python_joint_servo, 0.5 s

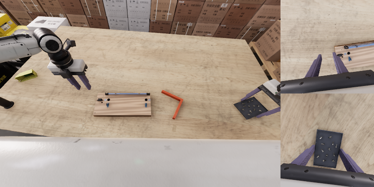R joints 85 73 -122 62 107 -58 -125, 400 -616 17, -1 0 -100, 94 34 0, 96. L joints 85 57 -99 100 85 -78 -135, 461 299 108, 0 0 -100, 1 -100 0, 44. Torso joints 387. Base. Camera 139 0 580, 52 1 -86, 1 -100 0
right.servo_j([1.491, 1.268, -2.126, 1.091, 1.870, -1.012, -2.179])
right.gripper.move(0.096)
left.servo_j([1.491, 0.988, -1.732, 1.745, 1.486, -1.353, -2.360])
left.gripper.move(0.044)
torso.move(0.387)
base.move(0.000, 0.000, 0.000)

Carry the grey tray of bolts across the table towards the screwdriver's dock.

right.servo_j([1.641, 1.363, -2.063, 1.196, 1.747, -1.184, -2.124])
right.gripper.move(0.086)
left.servo_j([1.490, 0.991, -1.733, 1.746, 1.485, -1.351, -2.361])
